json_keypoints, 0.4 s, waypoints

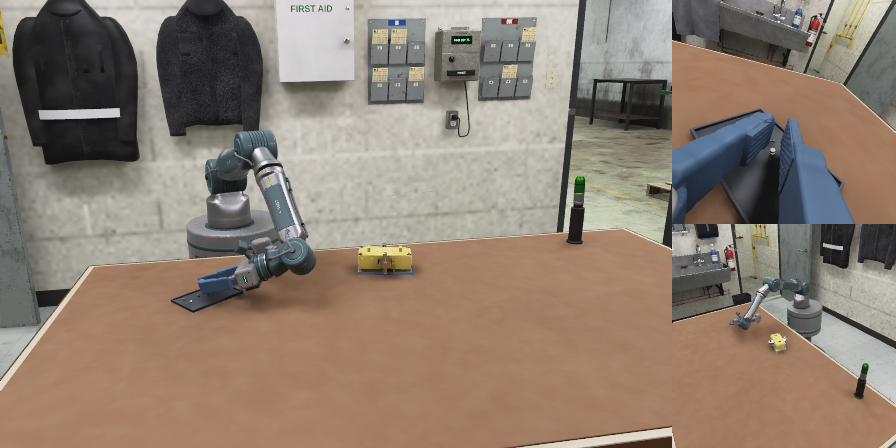R 587 271 34, 29 -91 -29, -95 -30 1, 12. Base. Camera 1638 1038 550, -89 -35 -28, -36 93 -2
{"arm": {"points": [552.1, 380.4, 68.1, 601.9, 275.6, 33.7, 571.1, 265.9, 33.9]}, "base": [0.0, 0.0, 0.000]}

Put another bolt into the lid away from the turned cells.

{"arm": {"points": [553.9, 381.2, 60.7, 603.7, 276.4, 26.2, 572.9, 266.7, 26.4]}, "base": [0.1, -0.1, 0.000]}
